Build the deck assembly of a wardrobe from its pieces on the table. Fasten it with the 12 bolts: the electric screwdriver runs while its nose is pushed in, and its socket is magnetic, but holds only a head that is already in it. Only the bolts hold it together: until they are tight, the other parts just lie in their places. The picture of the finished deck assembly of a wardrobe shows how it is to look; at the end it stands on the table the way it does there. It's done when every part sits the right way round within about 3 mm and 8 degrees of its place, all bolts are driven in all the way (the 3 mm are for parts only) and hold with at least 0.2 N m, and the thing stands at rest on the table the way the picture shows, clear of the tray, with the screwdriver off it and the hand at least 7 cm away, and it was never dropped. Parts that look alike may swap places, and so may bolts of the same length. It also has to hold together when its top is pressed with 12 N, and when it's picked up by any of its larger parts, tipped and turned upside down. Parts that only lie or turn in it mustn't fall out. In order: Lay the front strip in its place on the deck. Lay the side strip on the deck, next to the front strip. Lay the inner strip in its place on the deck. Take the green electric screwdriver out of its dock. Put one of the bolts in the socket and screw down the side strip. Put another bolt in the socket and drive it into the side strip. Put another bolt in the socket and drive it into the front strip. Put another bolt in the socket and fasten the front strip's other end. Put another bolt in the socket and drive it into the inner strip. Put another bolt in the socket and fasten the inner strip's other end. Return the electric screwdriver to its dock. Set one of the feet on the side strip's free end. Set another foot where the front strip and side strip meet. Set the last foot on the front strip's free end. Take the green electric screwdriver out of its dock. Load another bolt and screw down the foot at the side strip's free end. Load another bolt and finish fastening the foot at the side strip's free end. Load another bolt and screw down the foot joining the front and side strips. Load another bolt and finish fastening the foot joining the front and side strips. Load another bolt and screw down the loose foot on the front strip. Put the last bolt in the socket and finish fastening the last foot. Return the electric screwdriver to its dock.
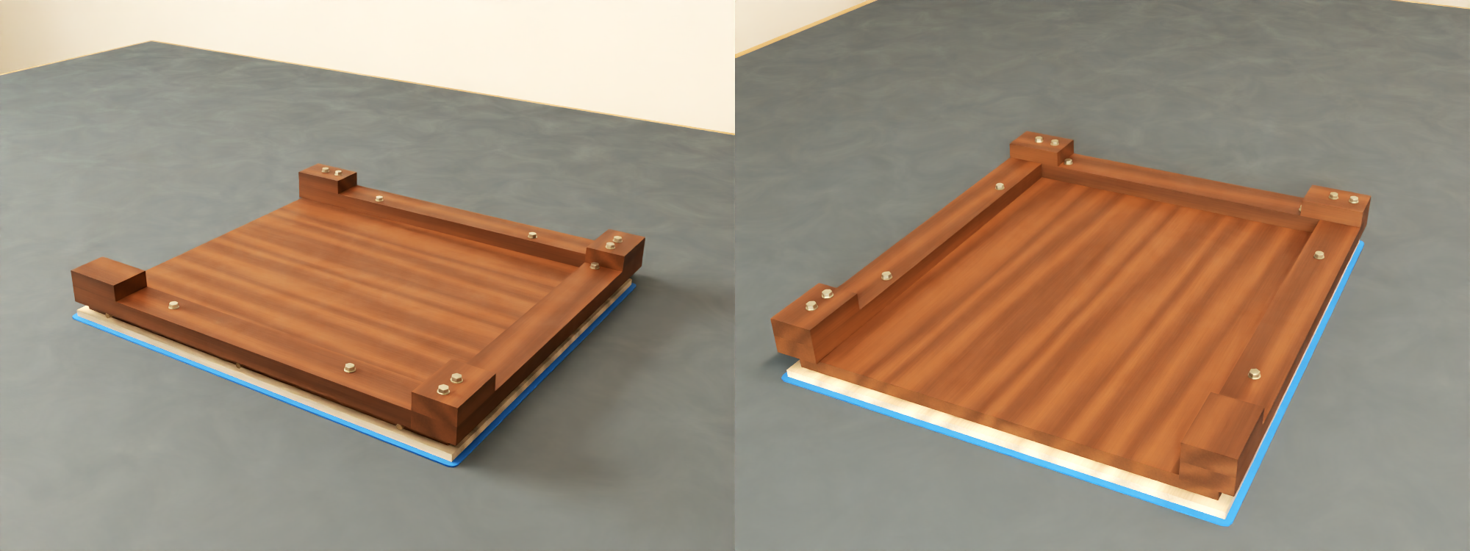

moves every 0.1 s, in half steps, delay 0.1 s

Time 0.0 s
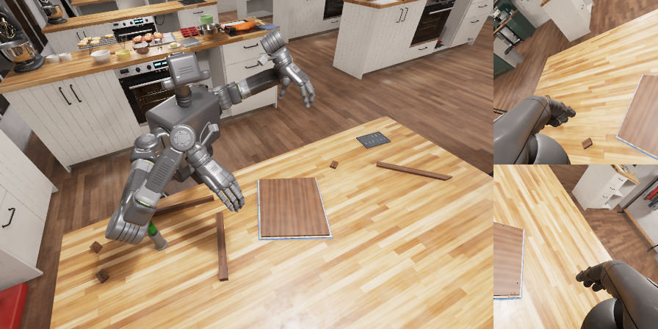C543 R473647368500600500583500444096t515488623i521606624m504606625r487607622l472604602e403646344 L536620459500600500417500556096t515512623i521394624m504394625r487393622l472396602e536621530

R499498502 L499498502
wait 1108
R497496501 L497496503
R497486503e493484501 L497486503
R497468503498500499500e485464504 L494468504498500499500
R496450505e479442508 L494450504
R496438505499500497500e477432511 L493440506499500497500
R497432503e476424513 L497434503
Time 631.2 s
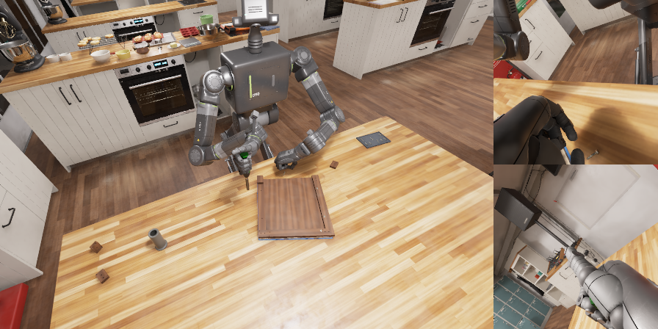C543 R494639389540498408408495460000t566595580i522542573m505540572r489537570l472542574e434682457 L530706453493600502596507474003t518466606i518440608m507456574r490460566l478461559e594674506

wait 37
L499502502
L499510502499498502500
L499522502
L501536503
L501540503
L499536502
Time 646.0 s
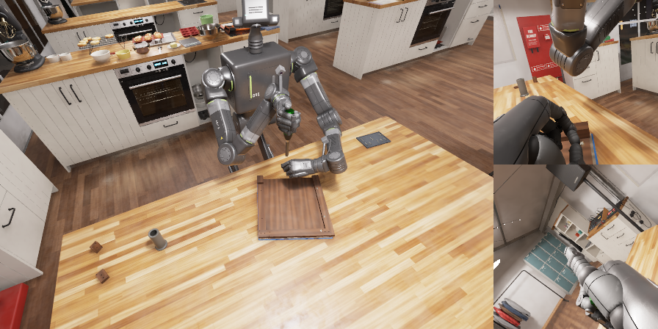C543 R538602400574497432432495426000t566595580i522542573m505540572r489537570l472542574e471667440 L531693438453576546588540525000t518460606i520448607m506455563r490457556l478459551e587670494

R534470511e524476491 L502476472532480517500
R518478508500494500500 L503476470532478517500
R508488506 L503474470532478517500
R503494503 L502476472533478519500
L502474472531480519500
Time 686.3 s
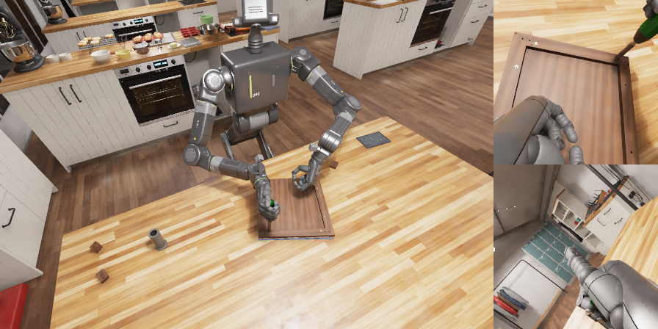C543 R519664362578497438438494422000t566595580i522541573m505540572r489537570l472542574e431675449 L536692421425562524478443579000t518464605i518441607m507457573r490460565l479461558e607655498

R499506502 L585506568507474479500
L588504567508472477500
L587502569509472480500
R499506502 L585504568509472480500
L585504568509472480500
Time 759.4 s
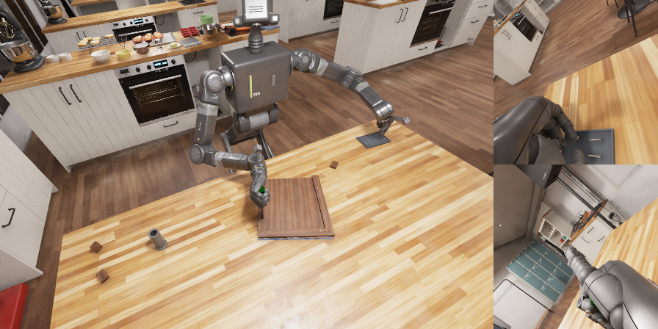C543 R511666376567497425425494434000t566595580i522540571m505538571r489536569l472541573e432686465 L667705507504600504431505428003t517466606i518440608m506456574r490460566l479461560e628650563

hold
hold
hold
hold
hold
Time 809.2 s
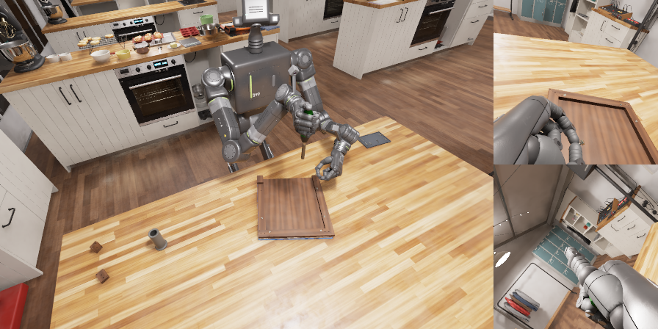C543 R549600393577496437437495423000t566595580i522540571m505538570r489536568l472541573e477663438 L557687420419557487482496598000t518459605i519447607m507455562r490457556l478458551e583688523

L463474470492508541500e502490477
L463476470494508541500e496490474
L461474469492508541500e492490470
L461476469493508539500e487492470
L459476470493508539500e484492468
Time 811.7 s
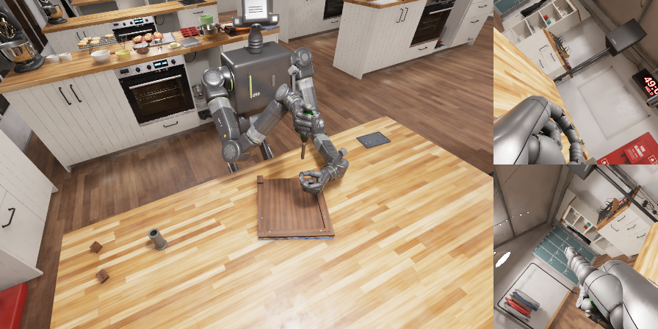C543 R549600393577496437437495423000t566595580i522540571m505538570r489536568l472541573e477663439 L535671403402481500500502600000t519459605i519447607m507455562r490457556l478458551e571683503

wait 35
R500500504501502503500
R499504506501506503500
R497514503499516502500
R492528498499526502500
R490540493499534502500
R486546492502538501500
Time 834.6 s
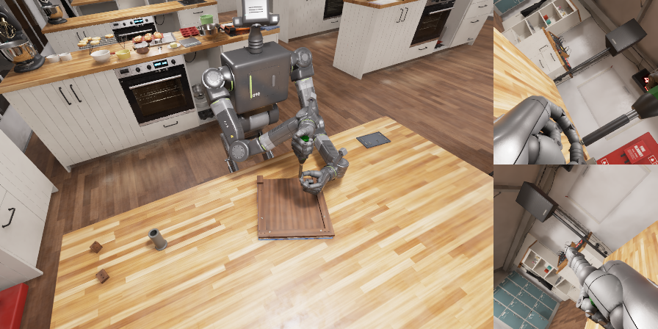C543 R544624389541497409409494459000t566595580i522539571m505538570r489535568l472541573e482670447 L536671403402481500500502600000t519459606i519447607m507455562r490457556l478458551e571683503

hold
R499502502
hold
hold
hold
hold
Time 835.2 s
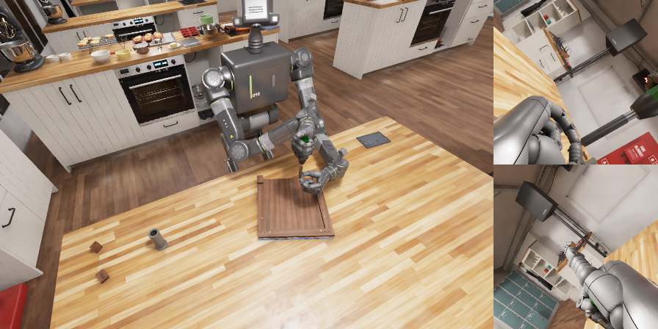C543 R544625389541497409409494459000t566595580i522539571m505538570r489535568l472541573e482670447 L536671403402481500500502600000t518459606i520447607m507455562r490457556l478458551e571683503

hold
R498498504
hold
hold
hold
Lt501494497
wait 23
Lt502494496
hold
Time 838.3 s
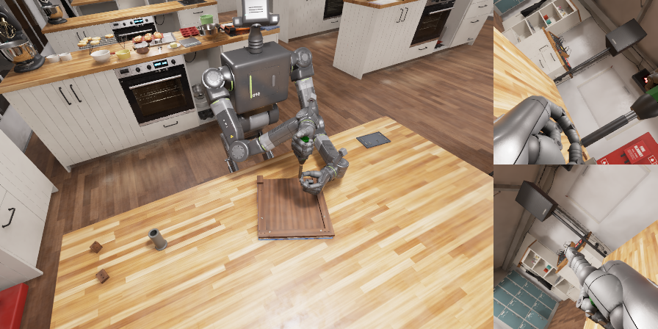C543 R544625389541498409409494459000t566595580i522539571m505538570r489535568l472541573e482670447 L536671403402481500500502600000t518459606i520447607m507455562r490457556l478458551e571683503

hold
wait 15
R499494502
R499488502
R499478502
R499458502
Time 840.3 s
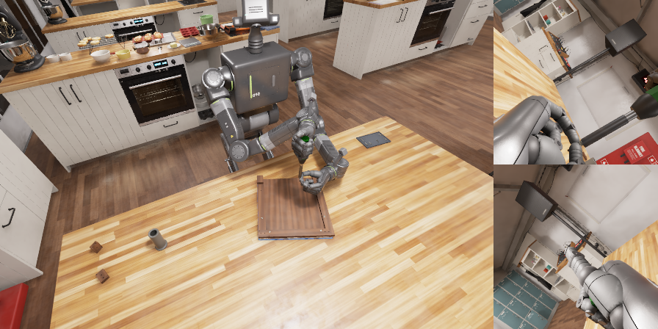C543 R544624389541498409409494459000t566595580i522539571m505538570r489535568l472541573e482670447 L536671403402481500500502600000t518459606i520447607m507455562r490457556l478458551e571683503

R499434502 L498500504
R498416504e522452471
R497410505500500500500e519440463
R497416505e515438463
R499436502
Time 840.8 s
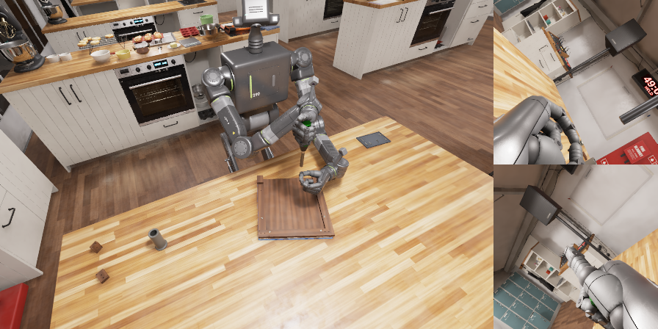C543 R544608389541497409409494459000t566595580i522539571m505538570r489535568l472541573e486662442 L535671403402481500500502600000t518459606i520447607m507455562r490457556l478458551e571683504

R499460502
hold
R499492502
hold
hold
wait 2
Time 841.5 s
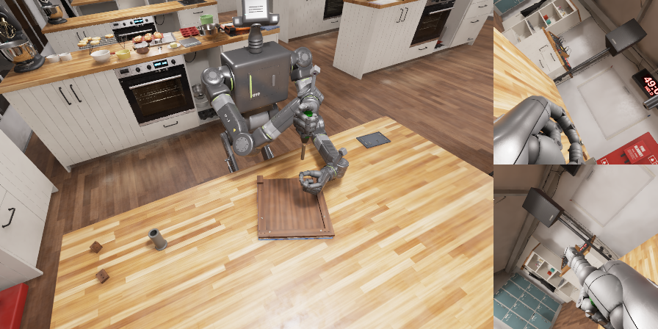C543 R544602389541497409409494459000t566595580i522539571m505538570r489535568l472541573e488656439 L535671403402481500500502600000t518459606i520447607m507455562r490457556l478458551e571683504

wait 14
Lt502494496
hold
hold
hold
hold
hold
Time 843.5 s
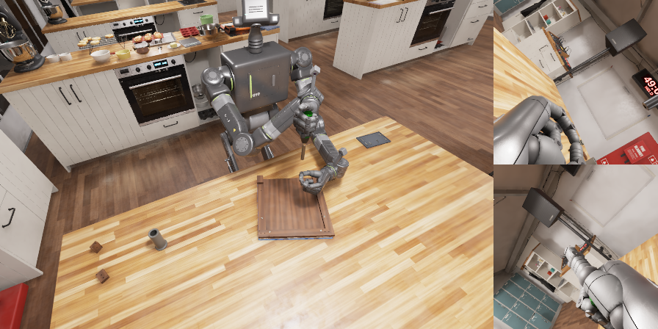C543 R544602389541497409409494459000t566595580i522539571m505538570r489535568l472541573e488656439 L535671403402481500500502600000t519459605i520447607m507455562r490457556l478458551e571683504

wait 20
R497508501
R497524501
R497550501502496501500e477530507
R497568503501494498500
R497576503
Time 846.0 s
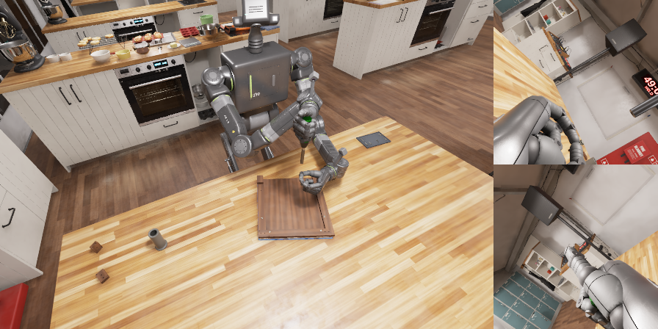C543 R544608389542497409409494458000t566595580i522539571m505538570r489535568l472541573e487659440 L536671403402481500500502600000t519459605i520447607m507455562r490457556l478458551e571683504

R498572504500496500500e470540517
R500552504
R498534504
R498514504
hold
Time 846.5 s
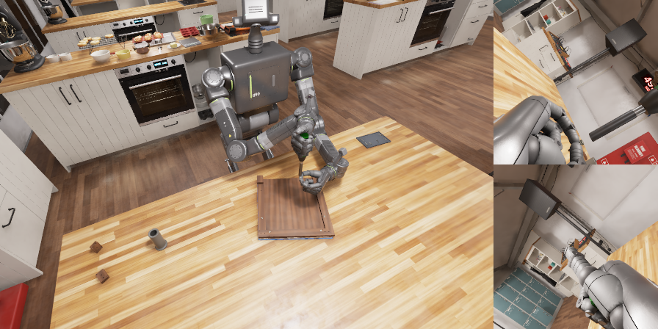C543 R544622389544496410410494456000t566595580i522539571m505538570r489535568l472541573e480667443 L535671403402481500500502600000t519459605i520447607m507455562r490457556l478458551e571683504

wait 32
Lt501494497
hold
hold
hold
hold
hold
hold
hold
hold
hold
hold
hold
hold
hold
hold
hold
R499498502
R502504501
R502506501
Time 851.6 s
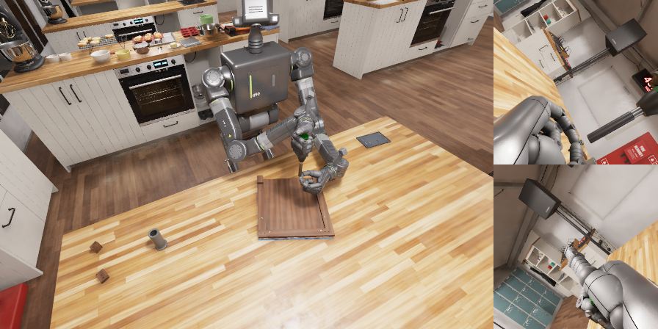C543 R544622389544496410410494456000t566595580i522539571m505538570r489535568l472541573e480667444 L535671403402481500500502600000t519459606i520447607m507455562r490457556l478458551e571683504

R502504501
R499500502
R499500502 Lt500494496
R499502502
R499502502
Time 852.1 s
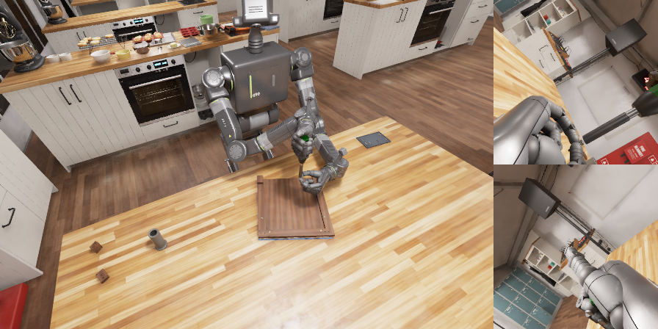C543 R544624389544496410410494456000t566595580i522539571m505538570r489535568l472541573e480668444 L535671403402481500500502600000t519459606i520447607m507455562r490457556l478458551e571683504

R499502502
R499502502
hold
R499502502
R497502501
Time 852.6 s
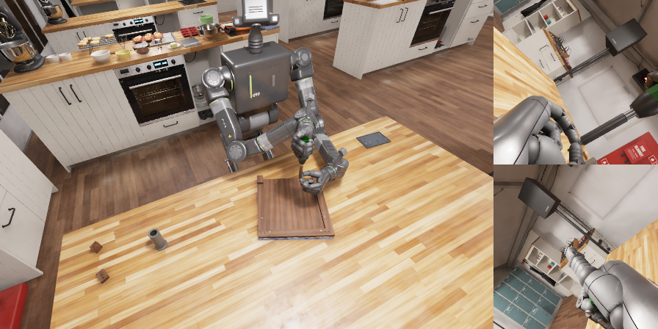C543 R544625389544497410410494456000t566595580i522539571m505538570r489535568l472541573e480668445 L535671403402481500500502600000t518459605i520447607m507455562r490457556l478458551e571683504

hold
Lt502494497
hold
hold
hold
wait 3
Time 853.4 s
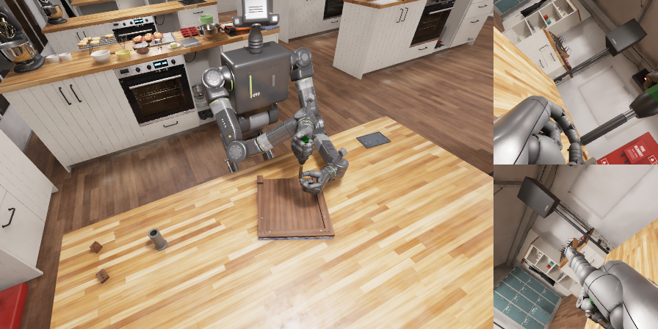C543 R544625388544497410410495456000t566595580i522539571m505538570r489535568l472541573e480669445 L535671403402481500500502600000t518459605i520447607m507455562r490457556l478458551e571683504

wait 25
Lt503494497
hold
hold
hold
hold
hold
hold
hold
hold
hold
hold
hold
hold
hold
hold
R499498502
R498496504
R498492504
R498490504
R499488502
R499488502
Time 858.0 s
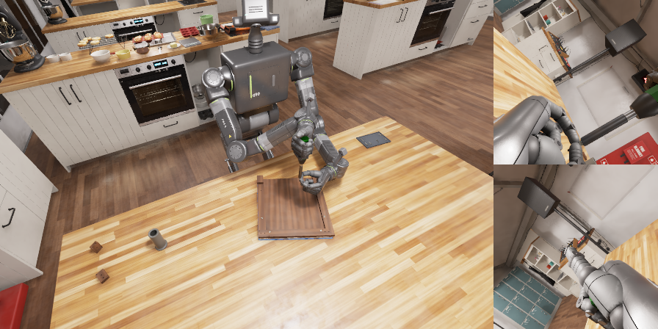C543 R544624389544497410410494456000t566595580i522539571m505538570r489535568l472541573e480668444 L535671403402481500500502600000t518459606i520447607m507455562r490457556l478458551e571683504

hold
hold
hold
hold
hold
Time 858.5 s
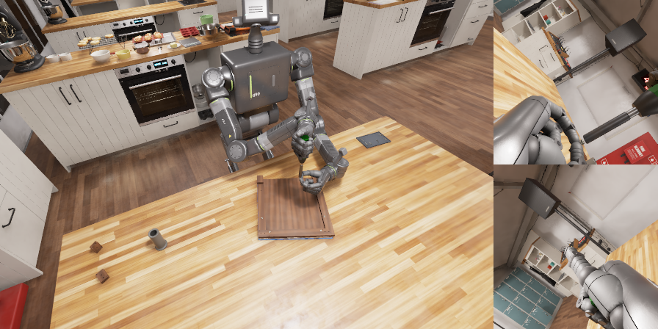C543 R544623389544497410410494456000t566595580i522539571m505538570r489535568l472541573e480668444 L535671403402481500500502600000t520459606i520447607m507455562r490457556l478458551e571683504

hold
hold
hold
hold
hold
hold
hold
hold
hold
hold
hold
hold
hold
hold
Lt500494496
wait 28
R500496504
R502496505
hold
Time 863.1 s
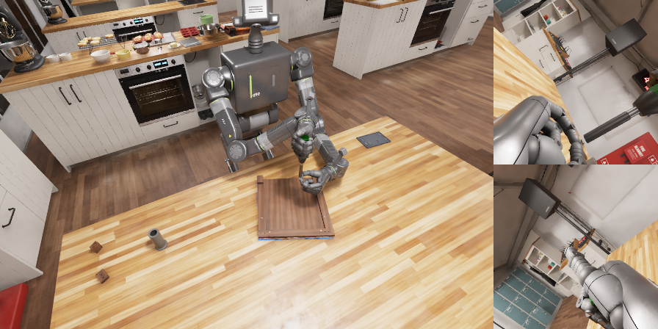C543 R544623389544496410410494456000t566595580i522539571m505538570r489535568l472541573e480668444 L535671403402481500500502600000t519459606i520447607m507455562r490457556l478458551e571683504

R500496504
R498498504
R498500504
R499502502
R499502502e497498497
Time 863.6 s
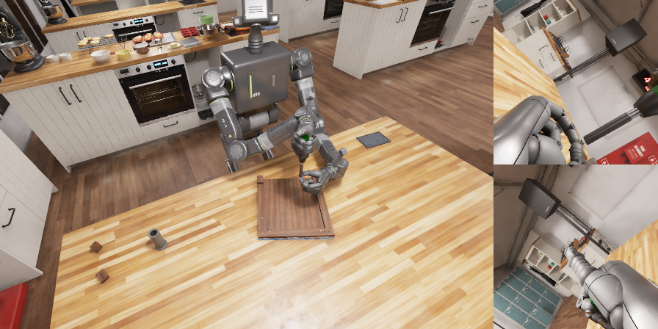C543 R545624389544496410410494456000t566595580i522539571m505538570r489535568l472541573e480668445 L535671403402481500500502600000t519459606i520447607m507455562r490457556l478458551e571683504

R499502502 Lt499494496
R499502502
hold
R497502501
hold
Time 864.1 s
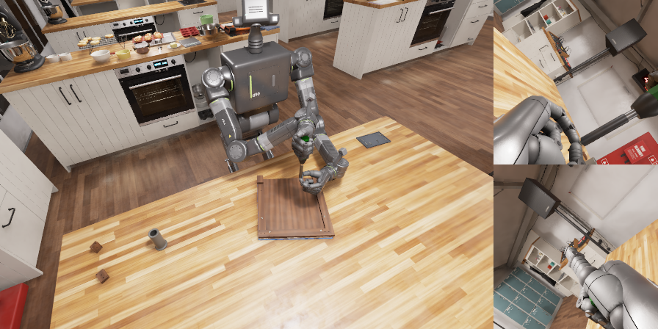C543 R545625389544496410410494456000t566595580i522539571m505538570r489535568l472541573e480668444 L535671403402481500500502600000t518459606i520447607m507455562r490457556l478458551e571683504

hold
R499498502
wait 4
Lt501494497
hold
hold
R499496502501500498500
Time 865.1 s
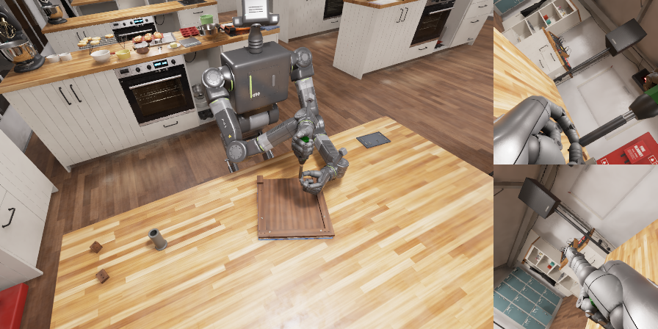C543 R545625389544497410410494456000t566595580i522539571m505538570r489535568l472541573e480668444 L535671403402481500500502600000t518459606i520447607m507455562r490457556l478458551e571683504

hold
hold
hold
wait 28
Lt502494497
hold
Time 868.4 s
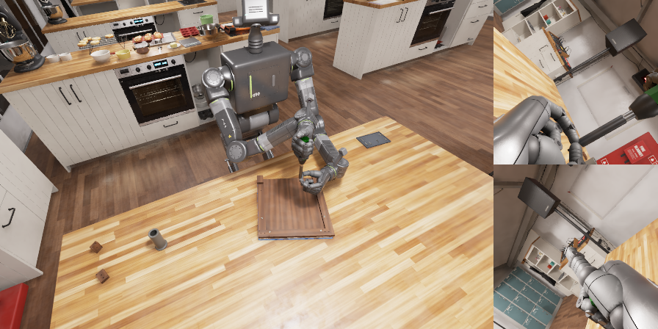C543 R545625389544496410410495456000t566595580i522539571m505538570r489535568l472541573e480668444 L536671403402481500500502600000t518459606i520447607m507455562r490457556l478458551e571683504

hold
hold
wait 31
Lt500497498i500503498
Lt500499500i500501500
Lt500501500i500499500
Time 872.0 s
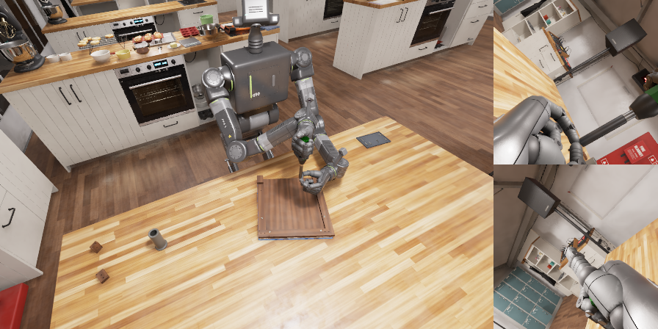C543 R545625389544497410410495456000t566595580i522539571m505538570r489535568l472541573e480668444 L536671403402481500500502600000t519459606i519447607m507455562r490457556l478458551e571683504

Lt500502500i500498500
Lt500503500i500497500
Lt500504500i500497500
Lt500506500i499494500m500501504r500502502l500501501
Lm500502507r500501504l501502505
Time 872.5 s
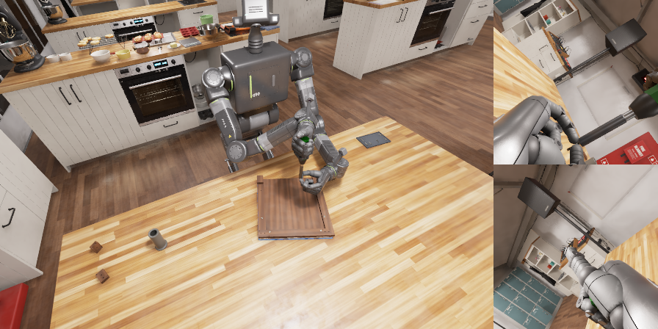C543 R545625389544496410410495456000t566595580i522539571m505538570r489535568l472541573e480668444 L535671403402481500500502600000t518462606i519444607m507455562r490457556l478458551e571683504

Lt499504501m499501508l500501504
Lm499500506r500501507l500501503
Lm499500505r500501505l500500502
L502500501m500500502r500501504
R498494504 L508502502m500500502r500500502
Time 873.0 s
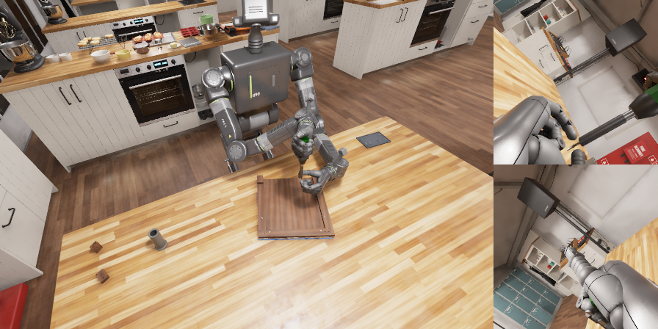C543 R545625389544496410410495456000t566595580i522539571m505538570r489535568l472541573e480668445 L535671403402481500500502600005t518467606i518439607m506457572r490459564l478460556e571683504

R499490502 L520502500501500498500l500500502
R496486505 L531502505502502496500
R488482512500500500500 L535502510504506491500m500500501
R471482524497498497500 L532502517508510484500l501500501
R448486538494496493500e455518497 L524500524510514474500l501501502
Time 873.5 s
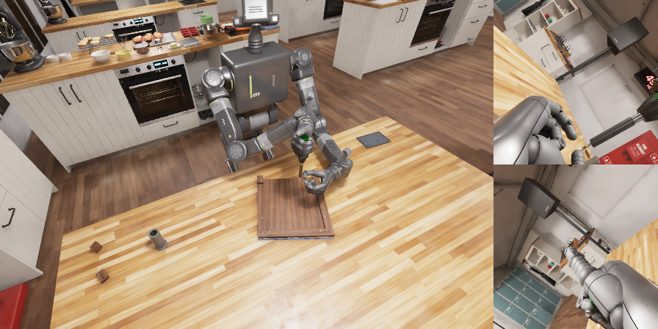C543 R544623390544496410410495456000t566595580i522539571m505538570r489535568l472541573e480668444 L540672403401484502501501600005t518468607i518439607m506457574r490459566l478460558e574682503

R430500547494492493500 L514498531511518467500l501500501
R424518551494488495500 L509496533512520464500l500500501
R427540548497484497500e404552531 L506494534514520465500e560470499
R433562544500480500500e393560552 L509496533514518465500
R440576540503476503500 L511496534514518465500
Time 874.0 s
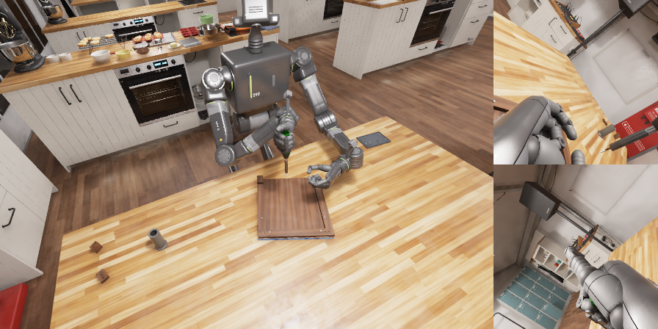C543 R529626400551490415414497449000t566595580i522539571m505538570r489535568l472541573e464676447 L545673410401508515514489598005t517468607i518439607m506457574r490459566l479461560e587677504

R441584541504474506500 L509496533514520465500
R444586540503474508500 L502500534514518465500
R449586540503476508500 L489510534512516464500
R456580533502480505500e386488533 L471522539512510464500
R469568525503486503500 L449536545512506464500
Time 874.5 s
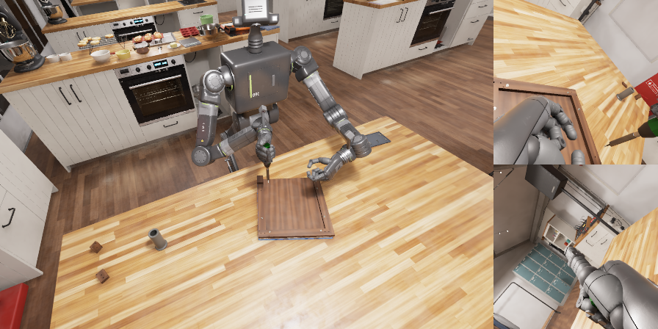C543 R517646410567494426426495433000t565595580i522539571m505538570r489535568l472541573e433683459 L546675419411533531522473594005t517468607i518439607m506457574r490459566l479461560e597670503

R481552513503492503500 L432548548513502462500
R492536507 L422554550513498462500
R497520503 L420552549510498463500
R499508502 L422552550510498465500
L432544542510498469500
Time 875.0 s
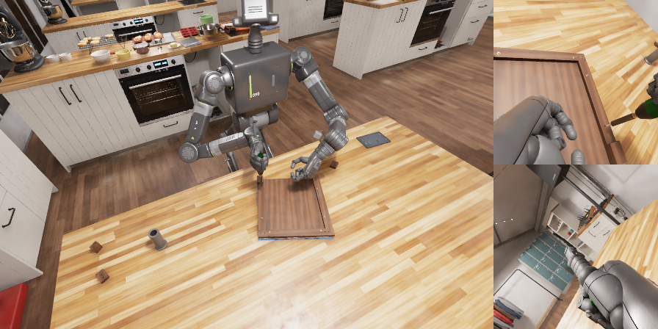C543 R512658413573496431431494428000t565595580i522539571m505538570r489535568l472541573e421681464 L531687430425555537512457590005t517468607i518439607m506457574r490459566l479461560e597671505

L452534533508498477500
L470520522504498486500
L488510512501500494500
hold
hold
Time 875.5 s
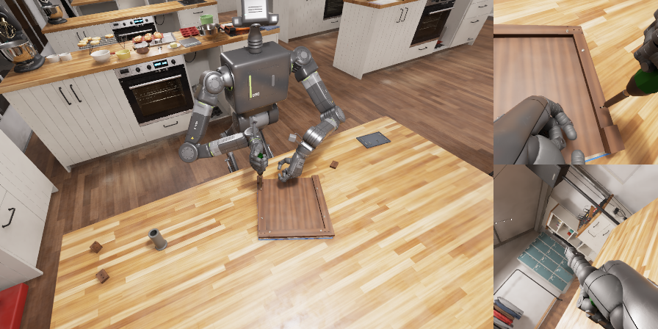C543 R512658413573496431431494428000t565595580i522539571m505538570r489535568l472541573e421681464 L520695437435565539503452587005t517468607i518439607m506457574r490459566l479461560e594673504

hold
hold
hold
hold
hold
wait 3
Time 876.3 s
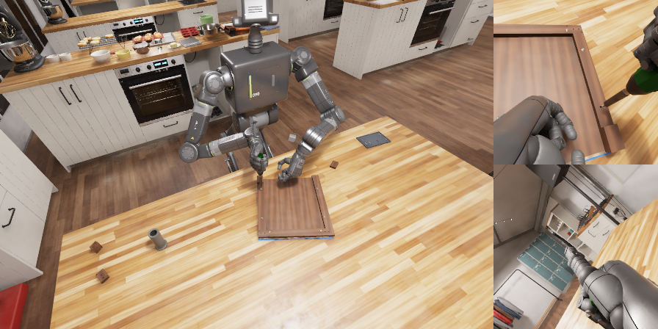C543 R512658413573496431431494428000t565595580i522539571m505538570r489535568l472541573e421681464 L520695437435565539504451587005t517468607i518439607m506457574r490459566l479461560e594673504

hold
hold
hold
hold
hold
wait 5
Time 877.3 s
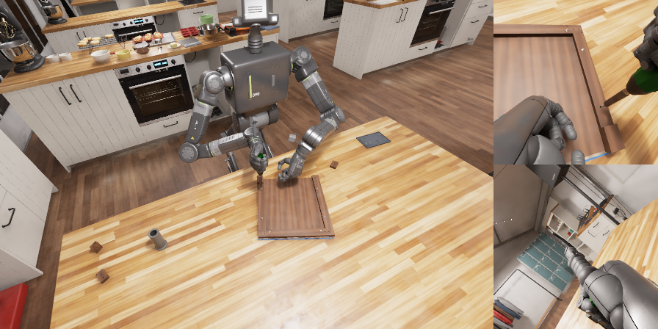C543 R512658413573496431431494428000t565595580i522539571m505538570r489535568l472541573e421681464 L520695437435565539504451587005t517468607i518439607m506457574r490459566l479461560e594673504

hold
hold
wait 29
R500498500
R498498499
R498500499
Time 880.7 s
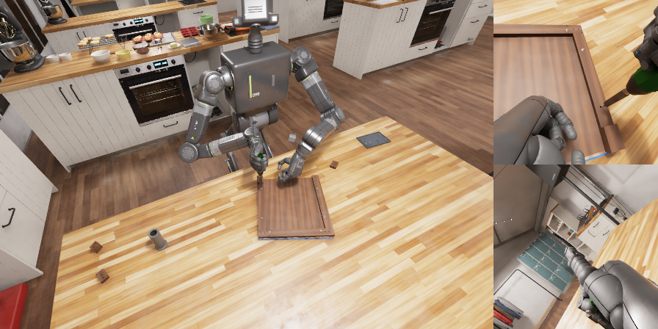C543 R512658413573496431431494428000t565595580i522539571m505538570r489535568l472541573e421681464 L520695437435565539504451587005t517468607i518439607m506457574r490459566l479461560e594673504

R500502500
R501504503
R501506503
R501506503
R502504501500500500500
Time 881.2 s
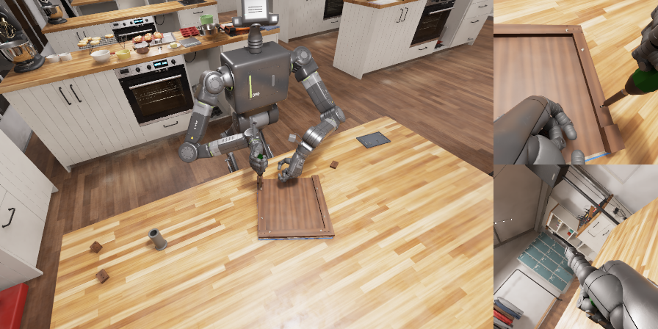C543 R512660413573496431431494428000t565595580i522539571m505538570r489535568l472541573e420681464 L520695437435565539504451587005t517468607i518439607m506457574r490459566l479461560e594673504

R502504501
R501504503
R501506503
R502496501
hold
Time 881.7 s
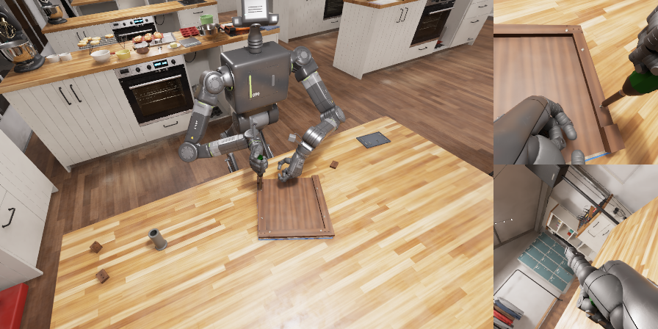C543 R512661413573496431431494428000t565595580i522539571m505538570r489535568l472541573e420681465 L520695437435565539504452587005t517468607i518439607m506457574r490459566l479461560e594673504

R500496500
hold
hold
hold
hold
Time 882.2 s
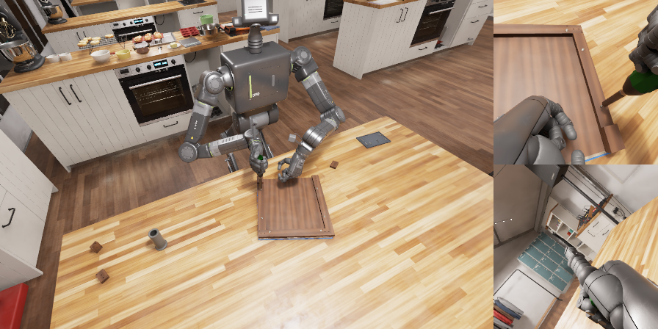C543 R512660413573496431431494428000t565595580i522539571m505538570r489535568l472541573e420681465 L520695437435565539504451587005t517468607i518439607m506457574r490459566l479461560e594673504

R501494503
R501490503
hold
R502494501
hold
